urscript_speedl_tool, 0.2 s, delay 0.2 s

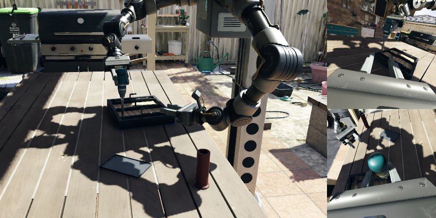R -168 345 1275, 29 65 -71, -93 0 -38, 36. L 19 412 1139, -85 2 53, 53 -1 85, 40. Base. Camera 543, 1 34 94, 100 -2 0

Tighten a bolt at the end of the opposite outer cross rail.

speedl(in_tool([-0.039, -0.001, 0.034, -0.04, 0.00, 0.02]), a=5) # right
rq_move(194) # right
speedl(in_tool([0.000, 0.000, 0.000, 0.00, 0.00, 0.00]), a=5) # left
rq_move(161) # left
set_base([0.000, 0.000, 0.00])
